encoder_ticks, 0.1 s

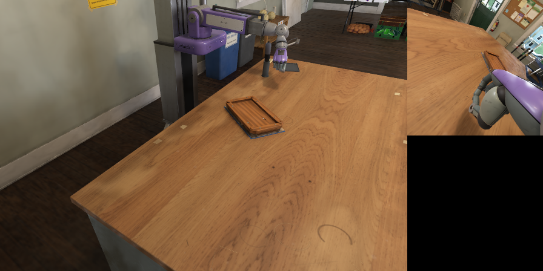R joints -3 86 71 -35 -73 83, 669 -68 98, 10 4 -99, 32 -95 -1, 0, tips 18 43 103, 20 54 103, 7 32 70, -8 29 64, -17 31 57. Torso joints 595. Base. Camera 1141 -1509 698, -48 66 -58, 82 57 -2
2018,3027,71,1645,1220,2989,0,18,43,103,20,54,103,7,32,70,-8,29,64,-17,31,57,595,0,0,2048

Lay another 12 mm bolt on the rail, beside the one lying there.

2078,3027,82,1652,1241,2957,0,19,46,101,20,50,100,7,32,70,-8,29,63,-17,31,58,595,0,0,2048
